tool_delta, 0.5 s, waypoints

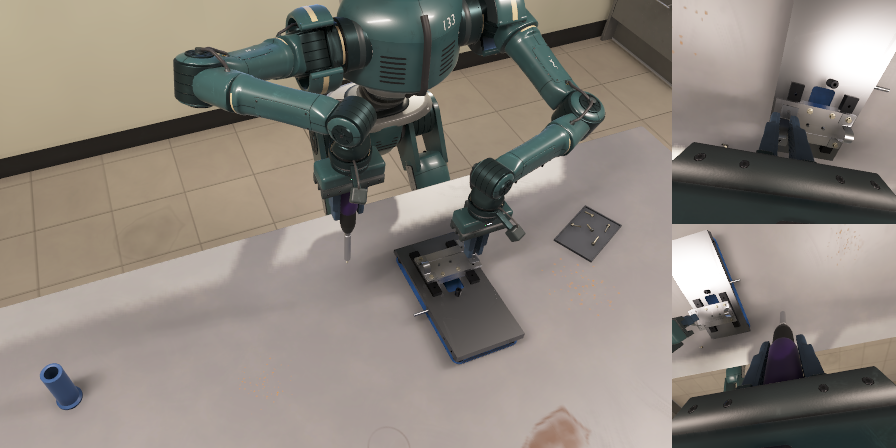R 17 794 738, -2 100 6, -93 0 -36, 35. L 286 999 809, 0 100 -1, -93 0 -35, 13. Base. Camera 1091, 0 75 66, 100 0 0

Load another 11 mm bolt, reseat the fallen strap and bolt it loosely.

R500500499500500500465 L500500506500500500487 B500500500
